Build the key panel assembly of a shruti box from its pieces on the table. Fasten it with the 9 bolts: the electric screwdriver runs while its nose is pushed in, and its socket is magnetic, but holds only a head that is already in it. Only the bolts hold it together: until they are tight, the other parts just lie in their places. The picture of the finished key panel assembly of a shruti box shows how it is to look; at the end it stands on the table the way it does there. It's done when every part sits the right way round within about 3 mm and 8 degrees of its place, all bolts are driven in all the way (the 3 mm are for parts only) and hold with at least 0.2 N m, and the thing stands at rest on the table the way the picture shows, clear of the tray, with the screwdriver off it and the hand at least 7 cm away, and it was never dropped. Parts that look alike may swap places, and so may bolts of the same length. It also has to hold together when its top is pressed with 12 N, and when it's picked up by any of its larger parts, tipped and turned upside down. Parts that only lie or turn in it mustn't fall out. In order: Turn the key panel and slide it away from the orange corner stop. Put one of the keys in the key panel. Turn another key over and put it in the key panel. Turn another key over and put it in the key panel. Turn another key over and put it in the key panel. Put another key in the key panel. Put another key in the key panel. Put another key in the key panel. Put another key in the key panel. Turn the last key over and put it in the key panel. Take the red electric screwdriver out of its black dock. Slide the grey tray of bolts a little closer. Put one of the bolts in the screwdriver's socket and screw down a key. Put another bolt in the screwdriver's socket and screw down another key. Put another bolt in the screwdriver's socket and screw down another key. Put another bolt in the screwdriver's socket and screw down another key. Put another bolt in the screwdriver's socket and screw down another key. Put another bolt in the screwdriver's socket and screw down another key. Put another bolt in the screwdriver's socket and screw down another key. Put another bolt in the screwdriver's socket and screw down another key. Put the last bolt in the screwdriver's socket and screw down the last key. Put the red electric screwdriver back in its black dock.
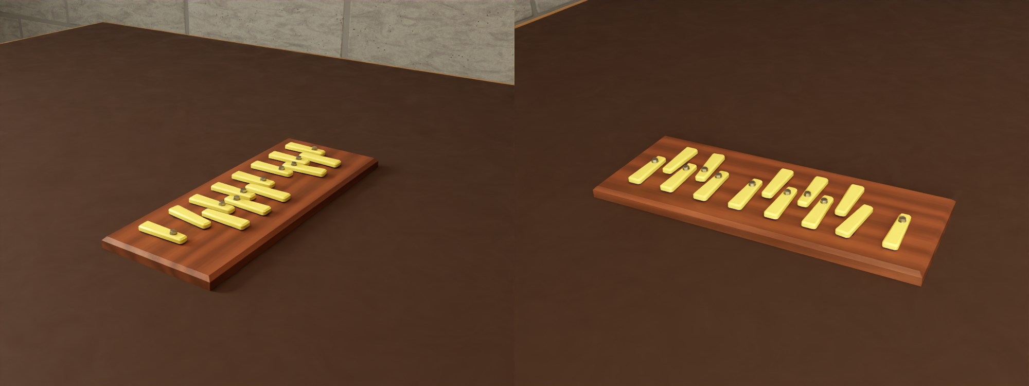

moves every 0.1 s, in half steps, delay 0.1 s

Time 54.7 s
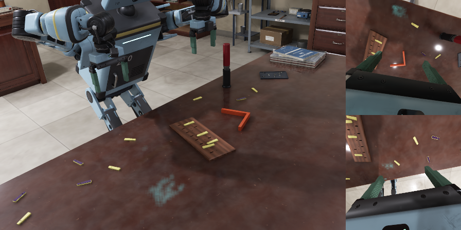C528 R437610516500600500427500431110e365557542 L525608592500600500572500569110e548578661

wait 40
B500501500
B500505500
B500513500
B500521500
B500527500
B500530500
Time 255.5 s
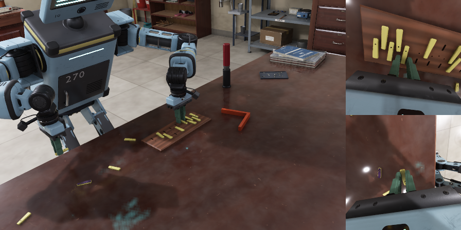C528 R386658486499600500431499573012e309598485 L494677561500600500430500429018e507614637

L500472500
L500470500
L501472502500500500503
L501478502
hold
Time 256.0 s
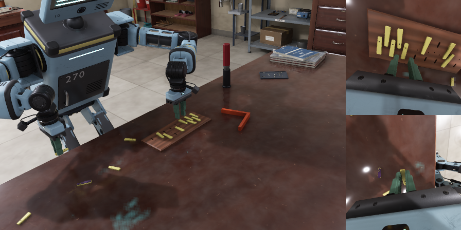C528 R386658486499600500431499573012e309598485 L494671561500600500430500429026e508612637

hold
hold
hold
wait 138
L499498496500504500500
L498498492500514500500
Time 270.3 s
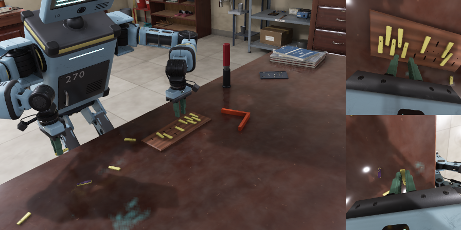C528 R386658486499600500431499573012e309598485 L494669561500600500430500429026e508611638

L494496487500530500500
L490496480500544500500
L486494473500558500500
L484494467500570500500
L484494465500576500500
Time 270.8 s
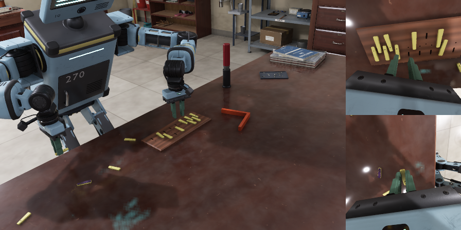C528 R386658486499600500431499573012e309598485 L492668556500600500408499462026e507611633

L482494466500576500500e492488463
L482494466500576500500
L482494466499576498500
L480494466500576500500
L481494468500574500500
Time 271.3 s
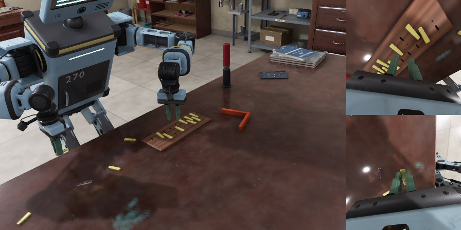C528 R386658486499600500431499573012e309598485 L487667547500600500405500533026e505608623

L483494468500574500500
L484494467500576500500
L484494467500576500500
L482496466498576501500
L482494466498574501500
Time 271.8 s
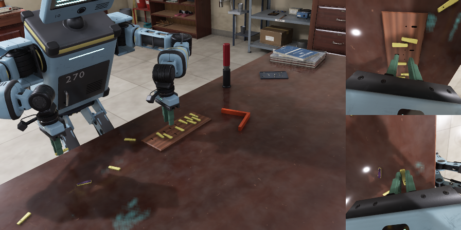C528 R386658486499600500431499573012e309598485 L482665538500600500450500587026e501607613

L484494465500574500500
L483494463500576500500
L482496466500574500500
L484494471500566500500
L487496477500554500500
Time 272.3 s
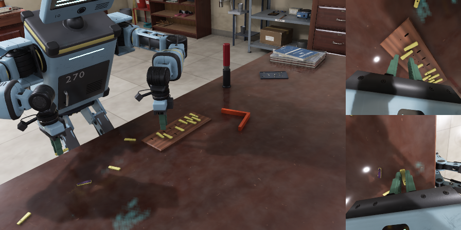C528 R386658486499600500431499573012e309598485 L478664529499600500511500599026e495606604

L491498482500538500500
L495498489500524500500
hold
hold
hold
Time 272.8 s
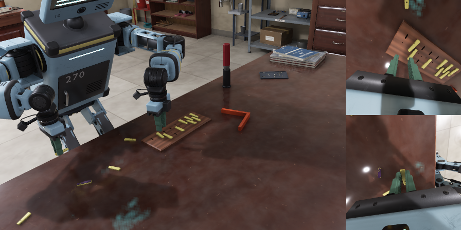C528 R386658486499600500431499573012e309598485 L476663525499600500542500591026e492605600

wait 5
B500499500
B500495500
B500490500
B500485500
B500480500
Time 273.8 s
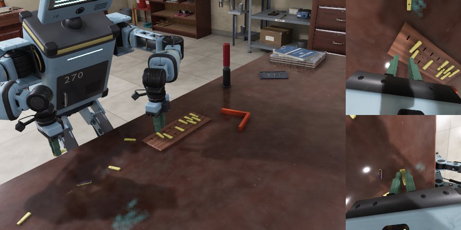C528 R384658484499600500431499573012e308598483 L474663523499600500542500591026e491605599

B500475500
B500472500
B500469500
B500467500
B500465500
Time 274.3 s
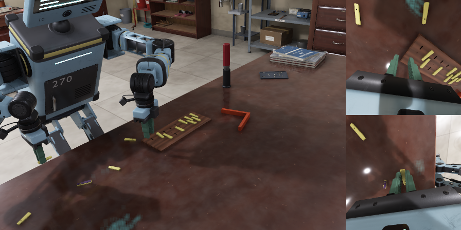C528 R373658474499600500431499573012e298598474 L463663513499600500542500591026e481605589

B500464500
B500464500
B500464500
B500465500
B500467500
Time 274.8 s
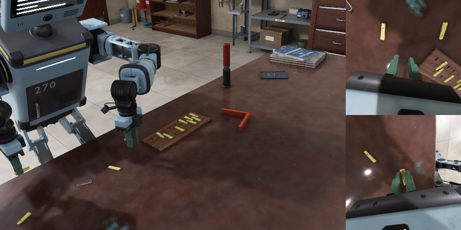C528 R359658460499600500431499573012e283598461 L449663499499600500542500591026e467605575

B500469500
B500472500
B500476500
B500480500
B500485500
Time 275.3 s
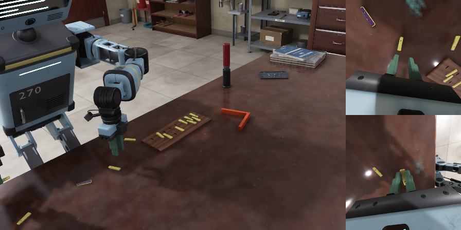C528 R347658449499600500431499573012e272598449 L437663488499600500542500591026e455605564

B500490500
B500495500
hold
hold
hold
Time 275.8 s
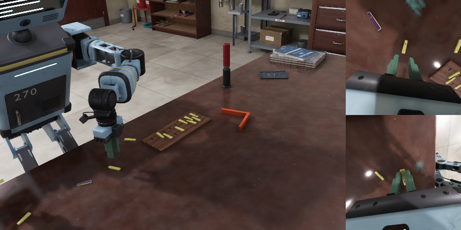C528 R345658447499600500431499573012e268598446 L435663486499600500542500591026e451605561

hold
hold
hold
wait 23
L500506500
L500516500
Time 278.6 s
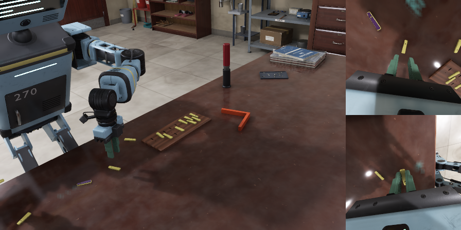C528 R345658447499600500431499573012e268598446 L435663486499600500542500591026e451605561

L501530502
L501542504
L501550504
L503554503499498498500
L501544502
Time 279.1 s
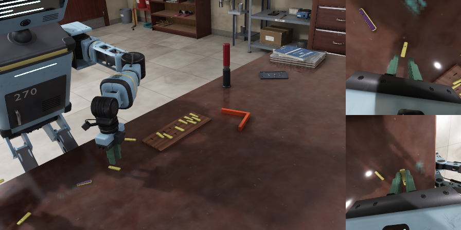C528 R345658447499600500431499573012e268598446 L435672486499600500542500591026e451610561

L500532500
L502518499
L500512500
hold
hold
